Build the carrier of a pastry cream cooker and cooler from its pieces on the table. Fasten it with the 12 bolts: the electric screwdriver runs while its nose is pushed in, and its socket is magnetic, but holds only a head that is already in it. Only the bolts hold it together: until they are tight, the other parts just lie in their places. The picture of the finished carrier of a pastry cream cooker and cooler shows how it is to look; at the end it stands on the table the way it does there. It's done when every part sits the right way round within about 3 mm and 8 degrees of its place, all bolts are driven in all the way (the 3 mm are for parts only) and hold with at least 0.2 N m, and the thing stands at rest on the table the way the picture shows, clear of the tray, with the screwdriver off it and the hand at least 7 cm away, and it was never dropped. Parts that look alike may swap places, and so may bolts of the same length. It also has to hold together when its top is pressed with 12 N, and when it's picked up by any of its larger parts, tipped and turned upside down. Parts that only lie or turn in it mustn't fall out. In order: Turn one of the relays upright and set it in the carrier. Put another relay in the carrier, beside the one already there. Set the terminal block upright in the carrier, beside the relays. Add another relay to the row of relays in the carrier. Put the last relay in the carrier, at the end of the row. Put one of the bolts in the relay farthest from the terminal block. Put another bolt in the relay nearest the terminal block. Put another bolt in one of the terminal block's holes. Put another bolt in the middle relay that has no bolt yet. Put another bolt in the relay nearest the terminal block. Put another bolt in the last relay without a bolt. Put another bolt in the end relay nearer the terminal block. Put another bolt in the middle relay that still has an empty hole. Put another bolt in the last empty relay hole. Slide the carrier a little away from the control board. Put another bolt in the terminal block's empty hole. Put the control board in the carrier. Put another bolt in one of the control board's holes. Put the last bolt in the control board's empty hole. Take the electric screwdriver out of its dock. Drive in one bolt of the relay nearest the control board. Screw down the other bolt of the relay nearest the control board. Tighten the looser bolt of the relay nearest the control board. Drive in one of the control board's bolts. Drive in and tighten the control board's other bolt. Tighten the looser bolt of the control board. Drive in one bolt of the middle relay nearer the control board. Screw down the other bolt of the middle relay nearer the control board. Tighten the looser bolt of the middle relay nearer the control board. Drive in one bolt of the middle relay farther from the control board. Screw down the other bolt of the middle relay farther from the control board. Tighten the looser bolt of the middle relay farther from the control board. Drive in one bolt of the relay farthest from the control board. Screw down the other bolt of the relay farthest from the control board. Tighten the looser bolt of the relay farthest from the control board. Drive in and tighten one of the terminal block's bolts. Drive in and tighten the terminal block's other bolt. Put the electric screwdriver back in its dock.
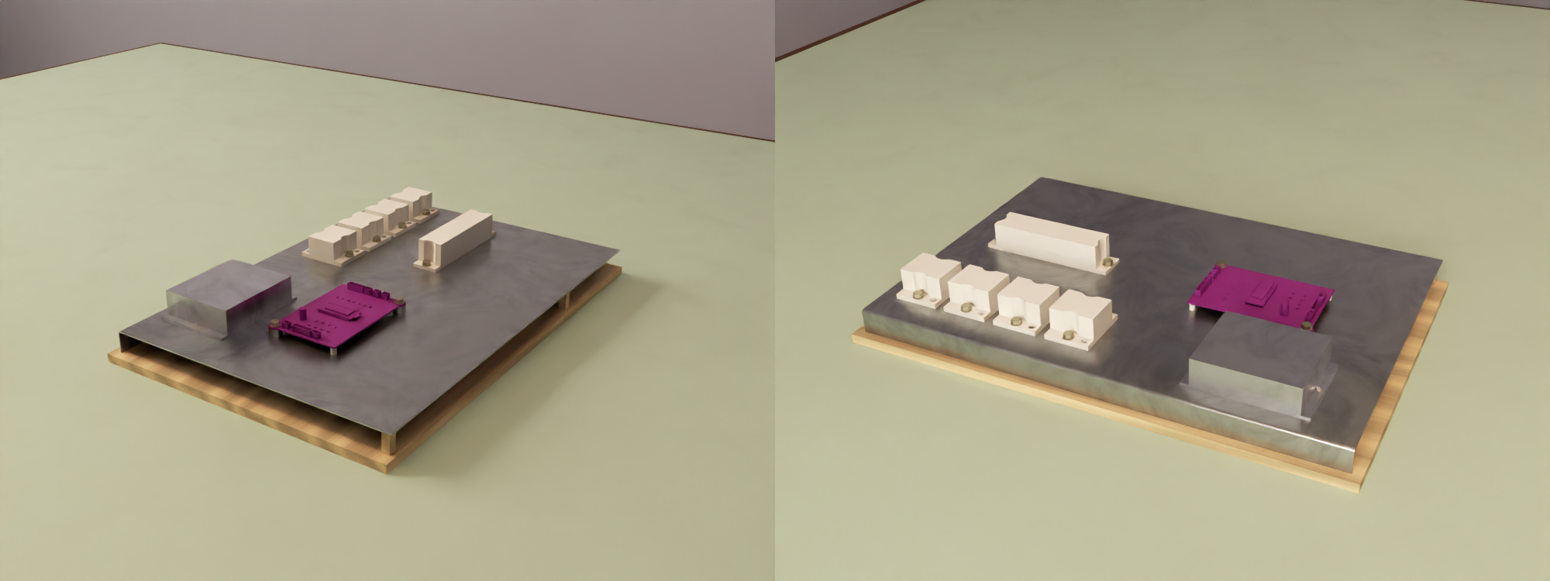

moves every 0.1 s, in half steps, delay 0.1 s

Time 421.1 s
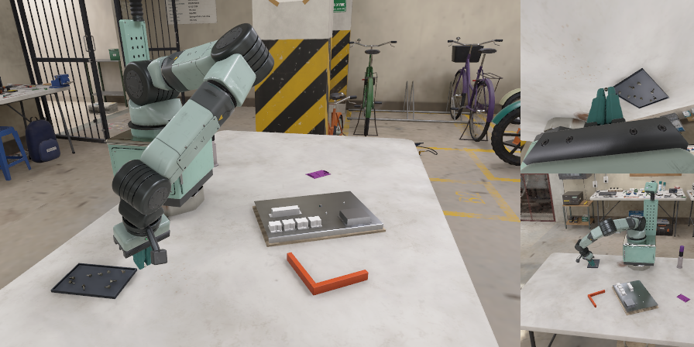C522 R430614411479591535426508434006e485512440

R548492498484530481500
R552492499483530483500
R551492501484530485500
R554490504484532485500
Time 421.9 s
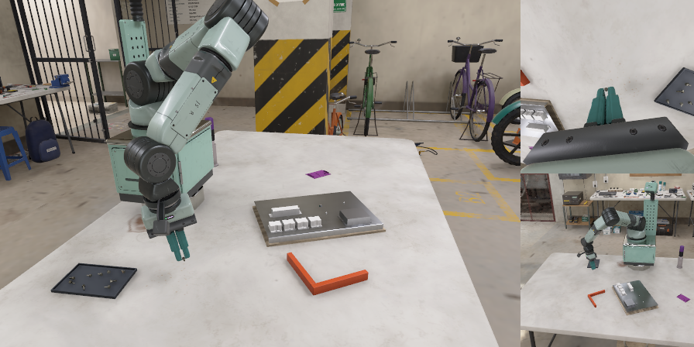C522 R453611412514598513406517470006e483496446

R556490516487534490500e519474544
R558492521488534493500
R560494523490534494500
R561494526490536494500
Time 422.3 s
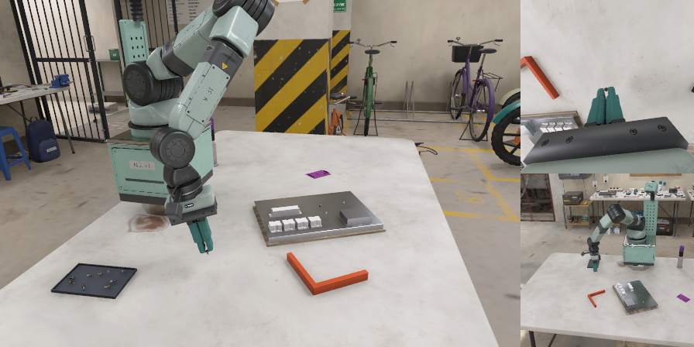C522 R465609415522598498403521493006e487490456

R558494527491536496500
R561494531491536496500
R560494532493536497500
R561494535492536499500
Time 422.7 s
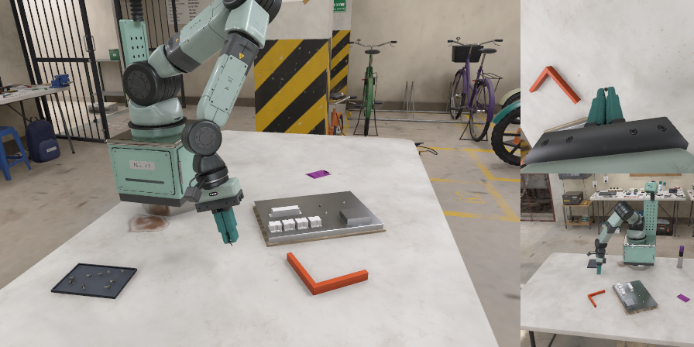C522 R478608421523596484405525517006e492485468

R561496537491536501500
R559498541492538503500
R556500544493538506500
R556500550495536507500
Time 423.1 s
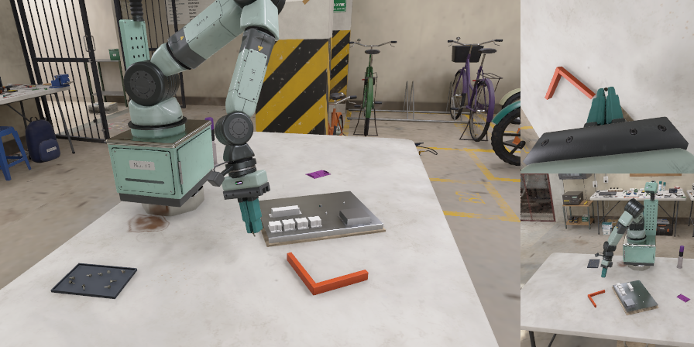C522 R491607429516595473413527541006e495481484

R554502554496536509500
R550504554497536512500
R544504556499536513500
R541506559502536512500
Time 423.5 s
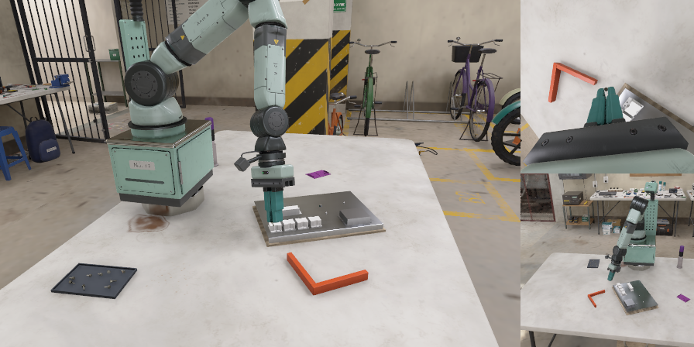C522 R503608440502594467425523563006e493477489

R542508564504536512500
R538508567505536515500
R536508566505534515500
R535512563507534514500
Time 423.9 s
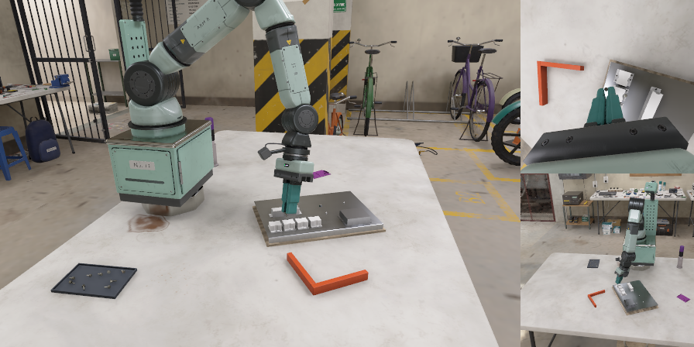C522 R511609453484594471443516581006e493478486

R535512563508534512500
R534510567510534513500
R531510562508530512500
R529514552507526509500
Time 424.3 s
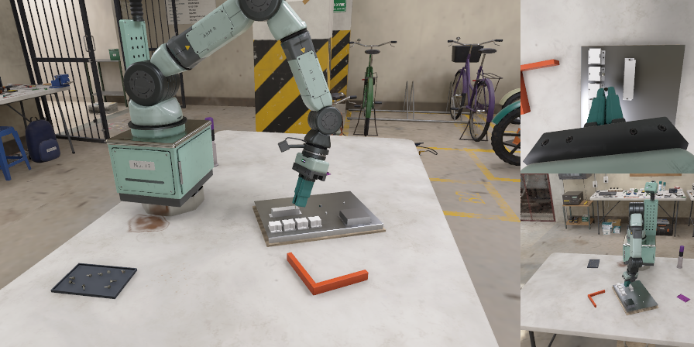C522 R519611467469593482464507593006e498485485

R521520539506522507500
R512524524505516504500
R506524513504508501500
R500522506
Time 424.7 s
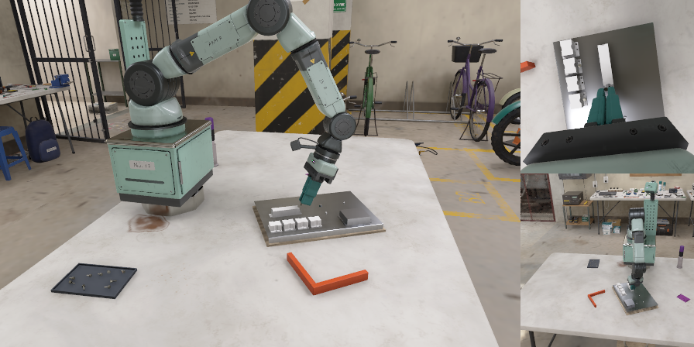C522 R524615476461592491480501598005e502493485

R500514500500500500505
hold
R500500500
hold
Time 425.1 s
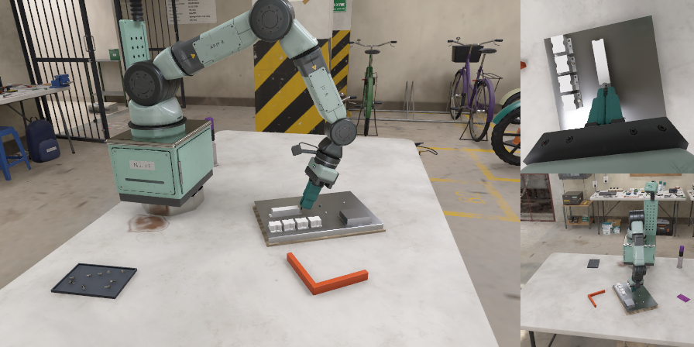C522 R524618477461592492481500598005e503495485

hold
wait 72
R498502499
R495506496
R495510496
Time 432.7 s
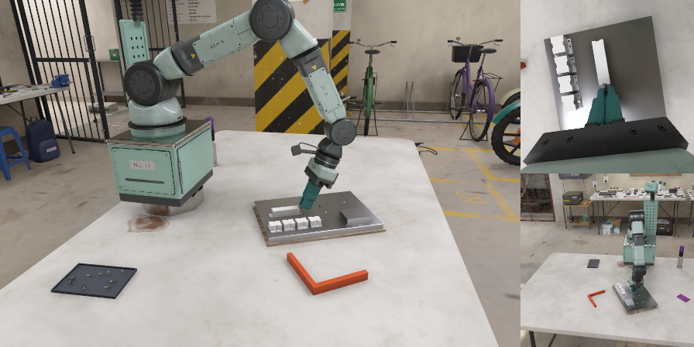C522 R523618477461592492481500598005e503495485

R496508499
R498504499
hold
R498502499
hold
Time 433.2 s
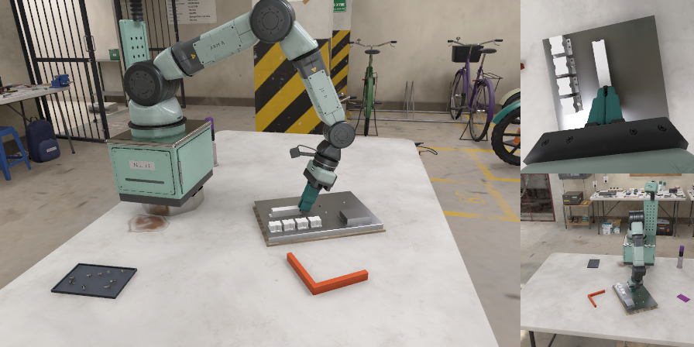C522 R523620476461592492481500598005e503496485

R500504500
hold
R500504500
hold
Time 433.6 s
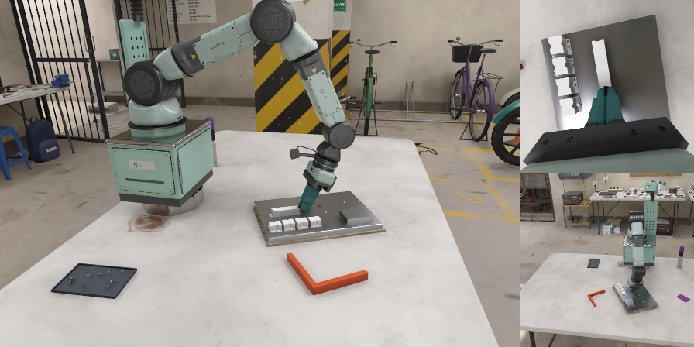C522 R522620476461592492481500598005e503496484

R500504500
hold
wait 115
R500500500500500500515
R500500500500500500507
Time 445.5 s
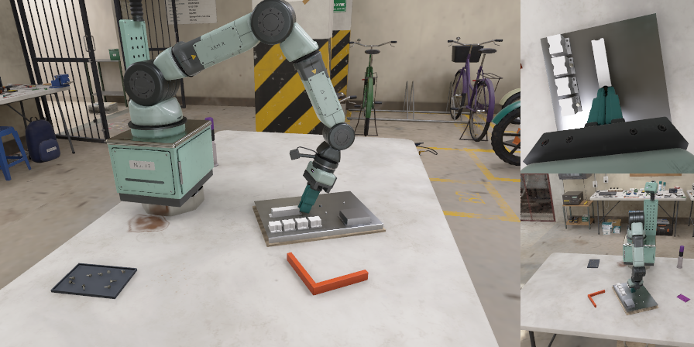C522 R523621476461592492481500598005e503497484

hold
hold
hold
hold
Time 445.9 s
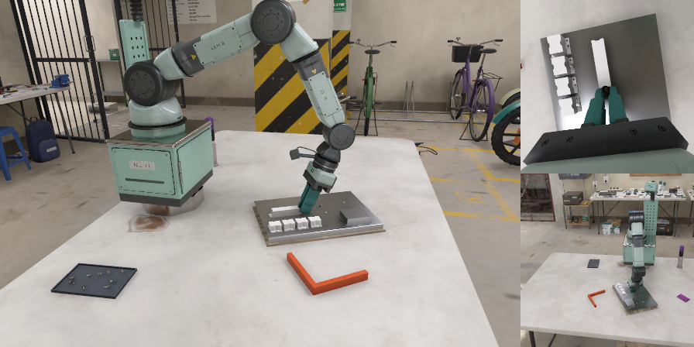C522 R523621476461592492481500598012e503497484

hold
R502492501
R504482500
R504474495501502496500
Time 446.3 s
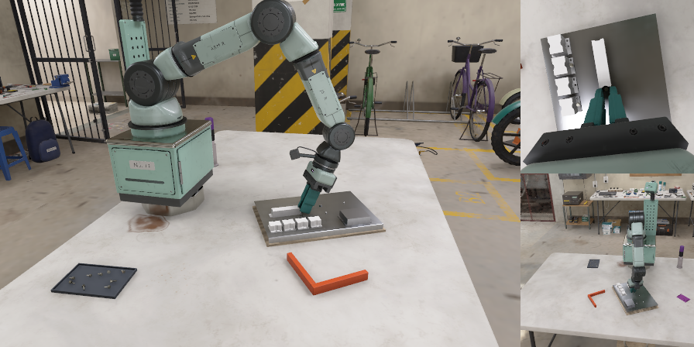C522 R523620476461592492481500598012e503496485

R498470484501502492500
R483472467501504486500
R470478451502506479500
R455484433502508473500
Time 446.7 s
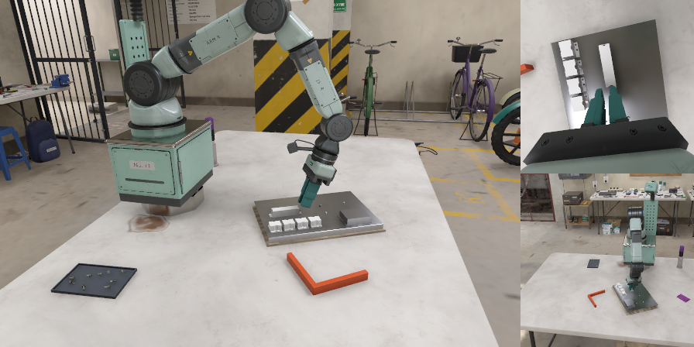C522 R522614473467594494483501598012e499489482

R447488421504510469500
R444488418502510467500
R443488415501510464500
R439488416501512464500
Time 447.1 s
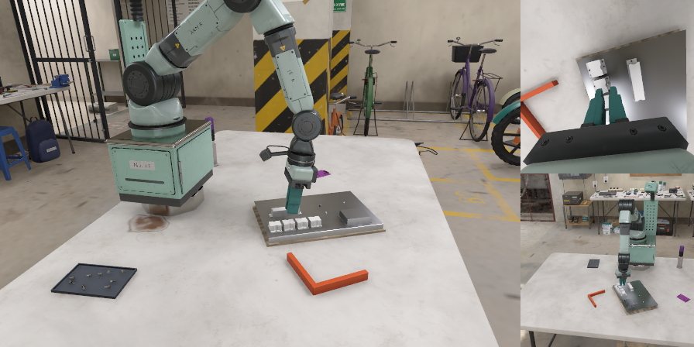C522 R511612457488599497490501599012e487479469

R435488419500514468500
R432490422499516470500
R432492426499518470500
R425494429500522472500
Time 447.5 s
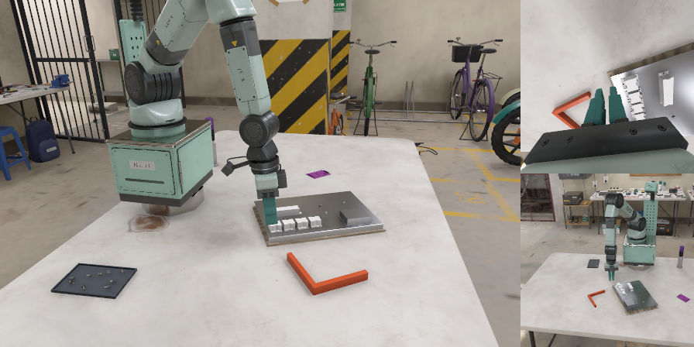C522 R498609440513599497500503600012e469473451

R421494432499524476500
R416496435498526478500
R414498440499530480500
R414500447498530482500
